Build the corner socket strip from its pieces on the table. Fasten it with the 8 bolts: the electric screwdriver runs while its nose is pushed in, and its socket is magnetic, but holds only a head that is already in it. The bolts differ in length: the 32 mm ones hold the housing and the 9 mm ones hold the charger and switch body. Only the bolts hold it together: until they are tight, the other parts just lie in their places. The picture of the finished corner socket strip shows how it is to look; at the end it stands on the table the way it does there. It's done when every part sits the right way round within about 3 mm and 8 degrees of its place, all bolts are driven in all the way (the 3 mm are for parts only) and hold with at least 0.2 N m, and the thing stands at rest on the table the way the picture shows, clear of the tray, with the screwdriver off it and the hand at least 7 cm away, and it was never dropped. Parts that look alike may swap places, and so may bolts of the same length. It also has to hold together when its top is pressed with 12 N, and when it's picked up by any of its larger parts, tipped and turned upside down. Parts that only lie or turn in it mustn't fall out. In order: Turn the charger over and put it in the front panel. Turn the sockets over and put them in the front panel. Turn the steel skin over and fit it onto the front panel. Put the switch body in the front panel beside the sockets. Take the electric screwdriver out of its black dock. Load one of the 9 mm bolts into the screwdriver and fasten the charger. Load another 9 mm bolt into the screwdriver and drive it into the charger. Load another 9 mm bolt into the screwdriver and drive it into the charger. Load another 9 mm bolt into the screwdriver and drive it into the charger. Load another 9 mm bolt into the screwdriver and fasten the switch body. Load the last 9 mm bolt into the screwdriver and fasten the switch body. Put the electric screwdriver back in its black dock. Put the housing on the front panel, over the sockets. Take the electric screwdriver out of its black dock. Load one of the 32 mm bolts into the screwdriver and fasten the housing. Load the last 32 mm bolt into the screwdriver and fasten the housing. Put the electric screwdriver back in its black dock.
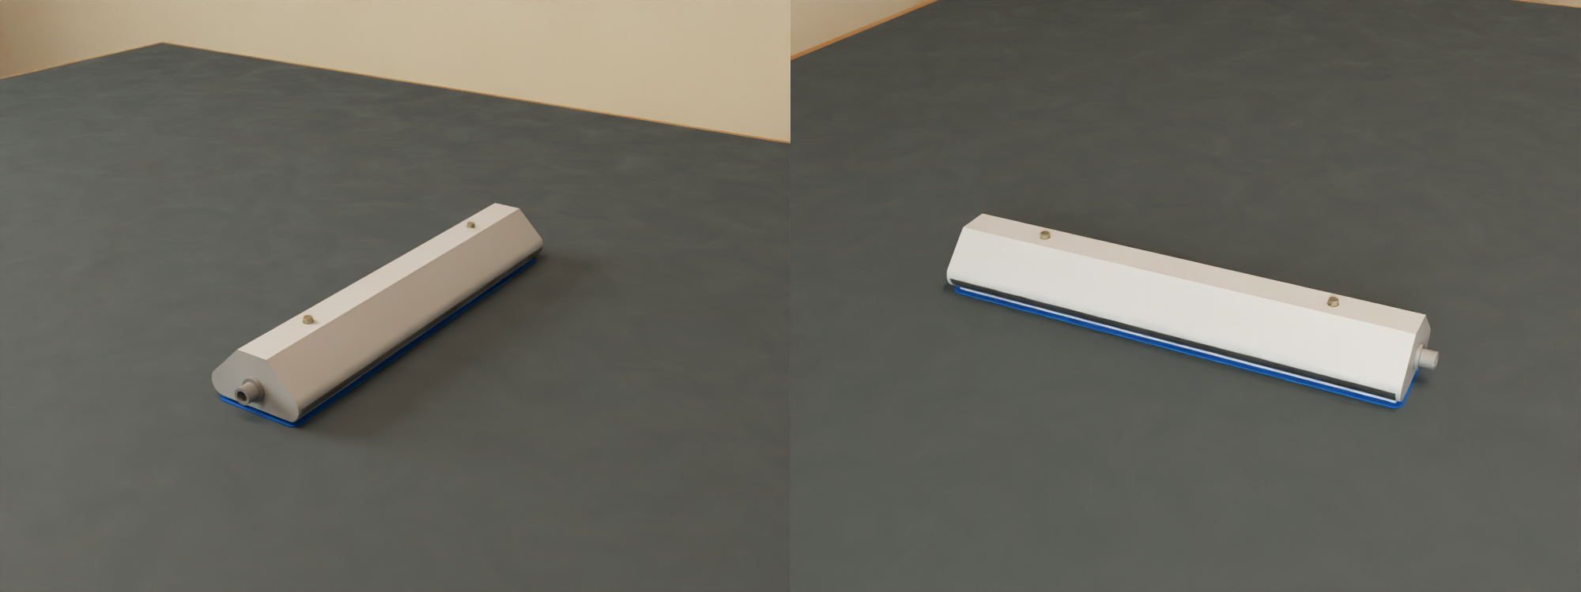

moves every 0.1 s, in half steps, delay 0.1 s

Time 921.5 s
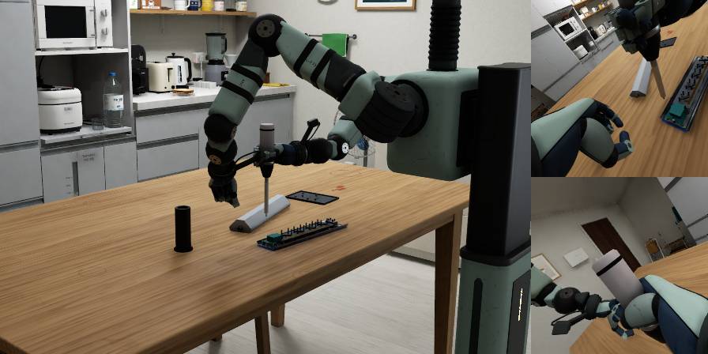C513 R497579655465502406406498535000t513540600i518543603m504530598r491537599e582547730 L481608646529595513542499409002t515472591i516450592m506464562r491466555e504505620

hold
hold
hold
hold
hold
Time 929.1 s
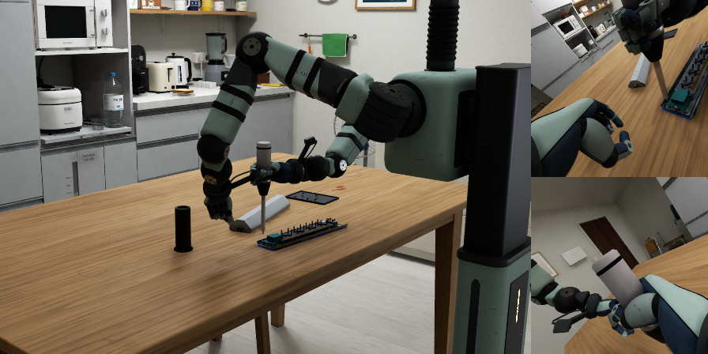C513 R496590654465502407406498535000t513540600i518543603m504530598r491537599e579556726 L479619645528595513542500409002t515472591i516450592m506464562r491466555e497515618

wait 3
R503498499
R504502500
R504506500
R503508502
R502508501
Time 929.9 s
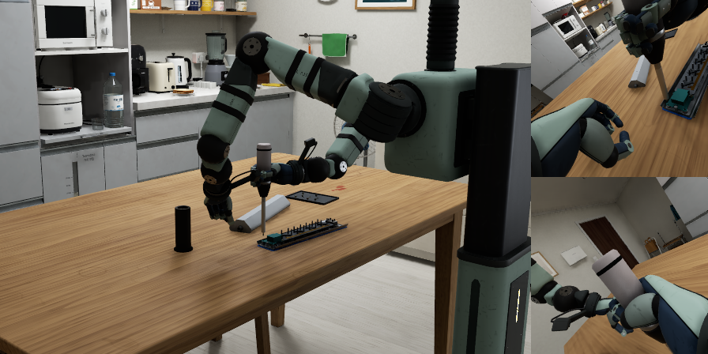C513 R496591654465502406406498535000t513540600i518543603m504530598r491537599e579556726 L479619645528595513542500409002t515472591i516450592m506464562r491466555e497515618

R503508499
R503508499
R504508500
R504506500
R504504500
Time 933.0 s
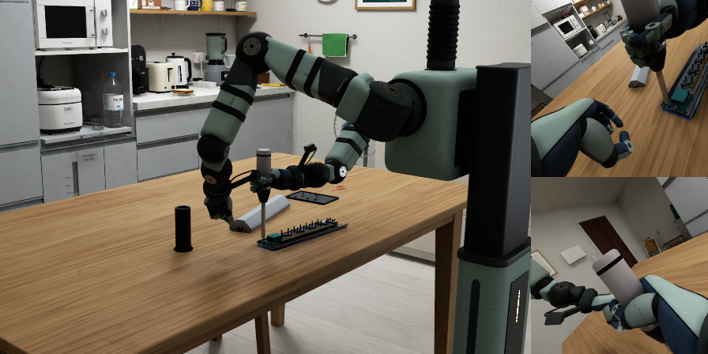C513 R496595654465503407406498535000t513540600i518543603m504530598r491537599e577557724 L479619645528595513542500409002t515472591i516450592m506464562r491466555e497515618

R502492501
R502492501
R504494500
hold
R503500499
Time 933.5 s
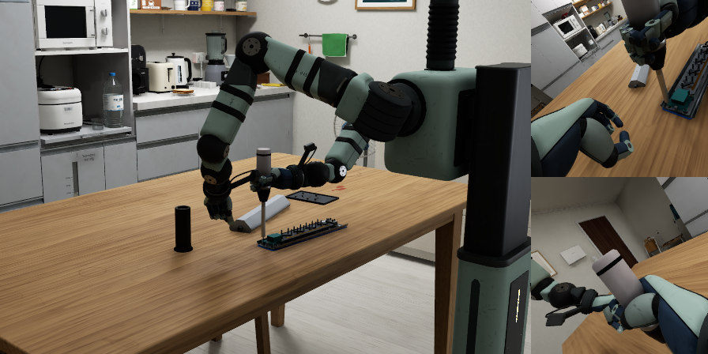C513 R496594654465502407406498535000t513540600i518543603m504530598r491537599e577557724 L479619646529595513542500409002t515472591i516450592m506464562r491466555e497515618

hold
R503500499
R504500500
R504502500
hold
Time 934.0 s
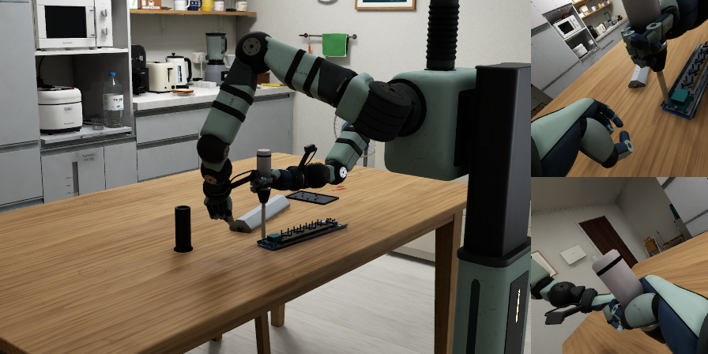C513 R496595654465502406406498535000t513540600i518543603m504530598r491537599e577557724 L479619646528595513542500409002t515472591i516450592m506464562r491466555e497515618

hold
hold
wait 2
Re489488491
hold
hold
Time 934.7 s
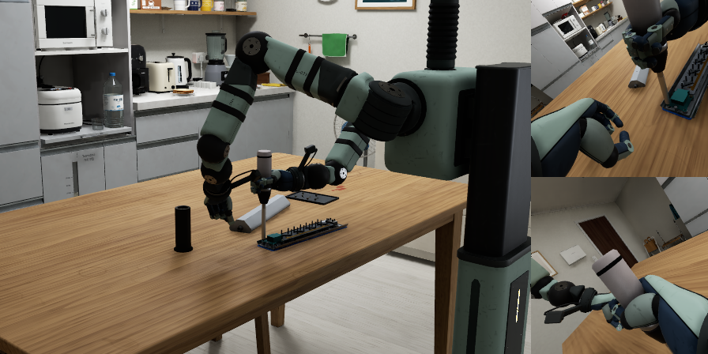C513 R496595654465502406406498535000t513540600i518543603m504530598r491537599e577557723 L479619646528595513542500409002t515472591i516450592m506464562r491466555e497515618

R503500499
hold
R503500499
hold
R503500499
hold
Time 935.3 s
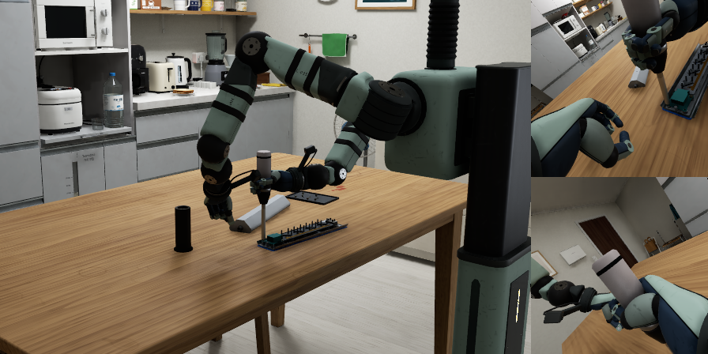C513 R496596654465502407406498535000t513540600i518543603m504530598r491537599e576557723 L479619645528595513542500409002t515472591i516450592m506464562r491466555e497515618

R504500500
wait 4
Re493500496
hold
hold
R502500501
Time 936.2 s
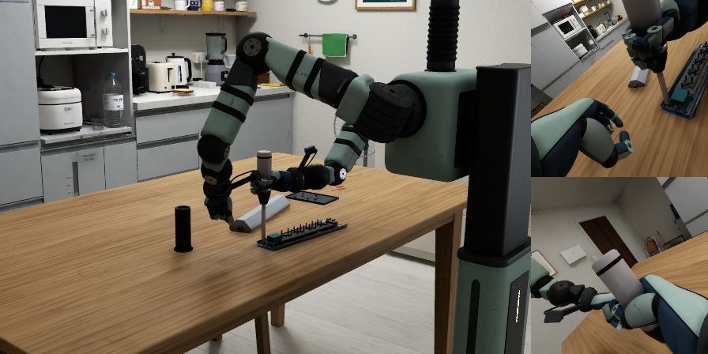C513 R496596654465502406406498535000t513540600i518543603m504530598r491537599e575556722 L479619645528595513542500409002t515472591i516450592m506464562r491466555e497515618

hold
hold
hold
hold
hold
Rr500499500
hold
hold
Rr500498499
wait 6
R504502500
R504504500
hold
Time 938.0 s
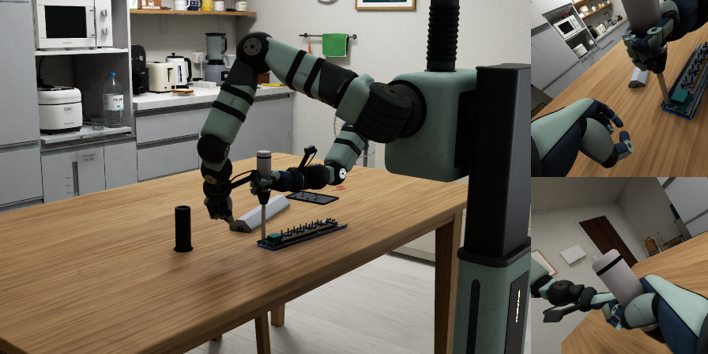C513 R496596654465503406406498535000t513540600i518543603m504530598r490537599e575556722 L479619645528595513542500409002t515472591i516450592m506464562r491466555e497515618

R502504501
hold
R503504499
R503506499
hold
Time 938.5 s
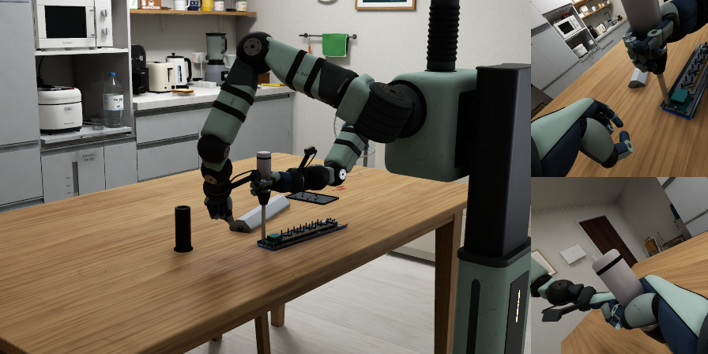C513 R496596654465503406406498535000t513540600i518543603m504530598r490537599e575556722 L479619645528595513542500409002t515472591i516450592m506464562r491466555e497515618

hold
hold
R504506500
hold
hold
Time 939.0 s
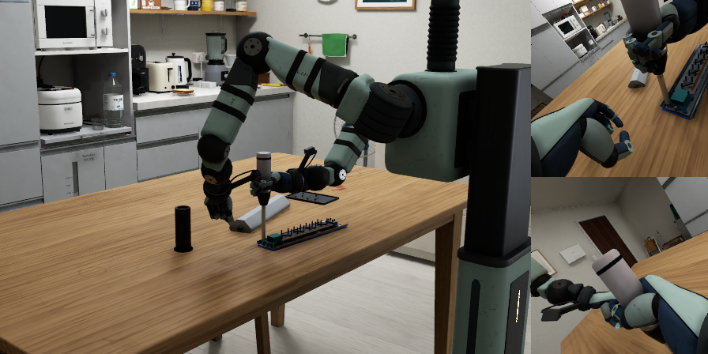C513 R496597654465503407406498535000t513540600i518543603m504530598r490537599e575557722 L479619645528595513542500409002t515472591i516450592m506464562r491466555e497515618

hold
R503506499m500499499
hold
hold
hold
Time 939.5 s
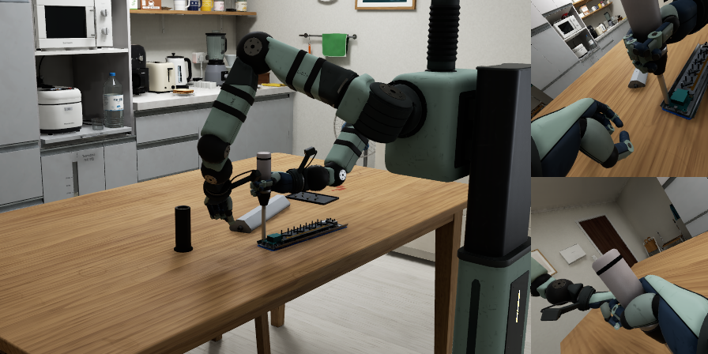C513 R496597654465503407406498535000t513540600i518543603m504530598r490537599e575557722 L479619645528595513542500409002t515472591i516450592m506464562r491466555e497515618

hold
hold
Rt508523486
hold
hold
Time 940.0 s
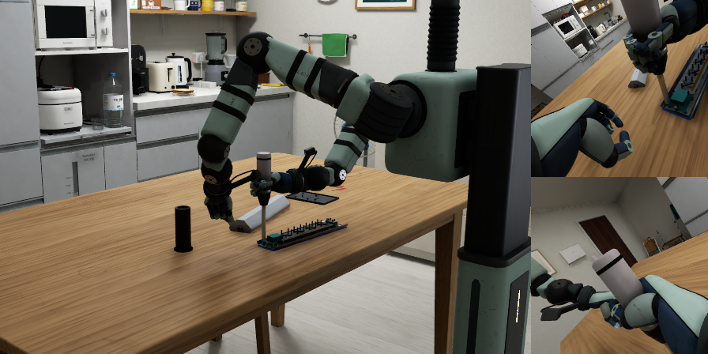C513 R496597654465503407406498535000t513540600i518543603m504530598r490537599e575557722 L479619646528595513542500409002t515472591i516450592m506464562r491466555e497515618

Rt508523487
R503506499
hold
hold
hold
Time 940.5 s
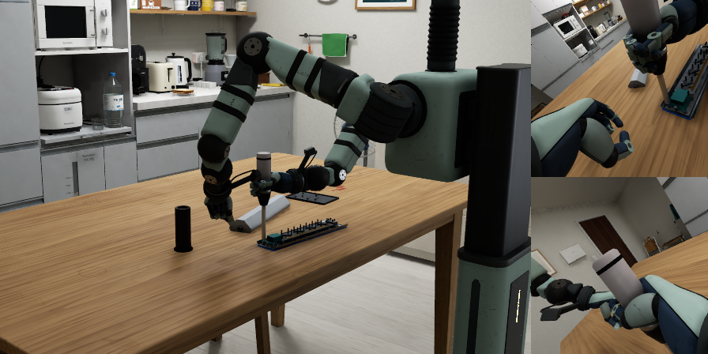C513 R496597654465503407406498535000t513540600i518543603m504530598r490537599e575557722 L479619645528595513542500409002t515472591i516450592m506464562r491466555e497515618

hold
R504506500
hold
hold
R503506499r501498499
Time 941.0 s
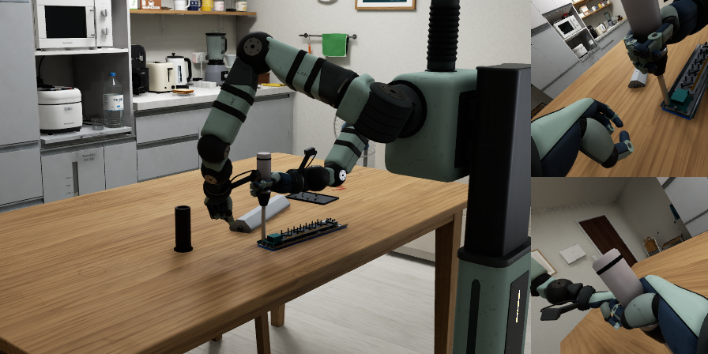C513 R496597654465503407406498535000t513540600i518543603m504530598r490537599e575557722 L479619645528595513542500409002t515472591i516450592m506464562r491466555e497515618

hold
hold
R504506500
Rr500498499
hold
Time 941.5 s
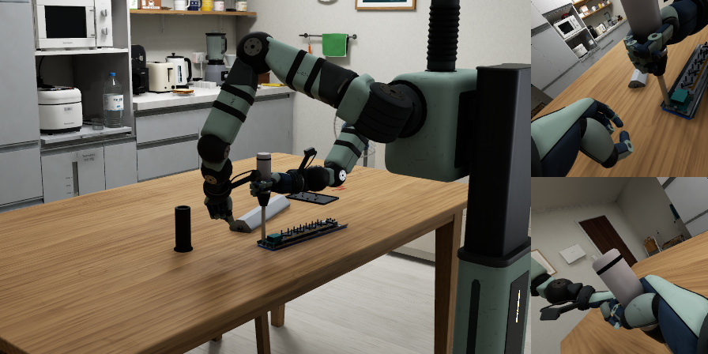C513 R496597654465503407406498535000t513540600i518543603m504530598r491537599e575557722 L479619645528595513542500409002t515472591i516450592m506464562r491466555e497515618

hold
hold
Re481492480
hold
hold
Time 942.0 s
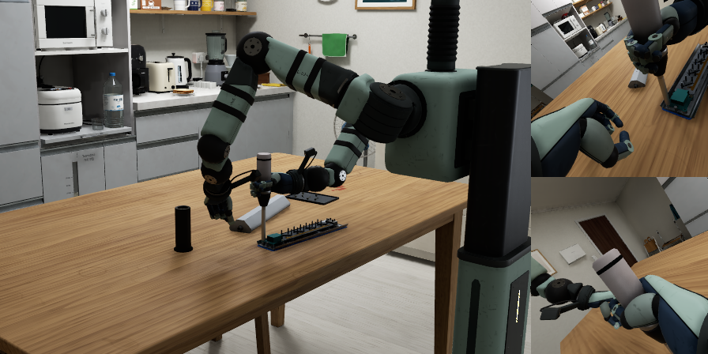C513 R496598654465503407406498535000t513540600i518543603m504530598r490537599e575557722 L479619645528595513542500409002t515472591i516450592m506464562r491466555e497515618

R503506499
hold
hold
Rr500499500
hold
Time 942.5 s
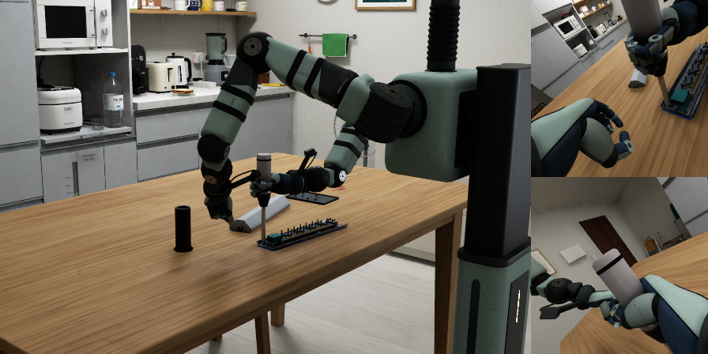C513 R496598654465503407406498535000t513540600i518543603m504530598r490537599e574557721 L479619645528595513542500409002t515472591i516450592m506464562r491466555e497515618

hold
Rr501498499
hold
hold
hold
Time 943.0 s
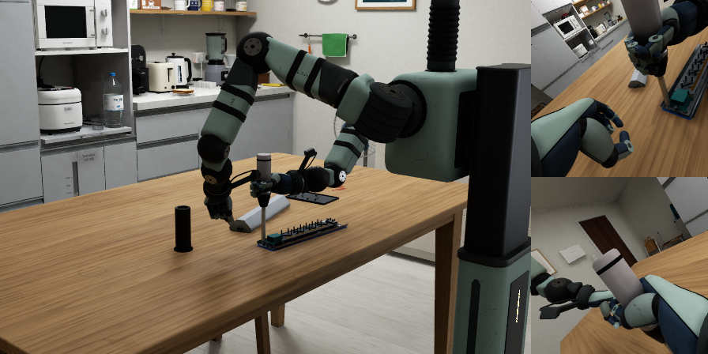C513 R496598654465503407406498535000t513540600i518543603m504530598r490537599e574557721 L479619645528595513542500409002t515472591i516450592m506464562r491466555e497515618

hold
hold
hold
Re485492482
hold
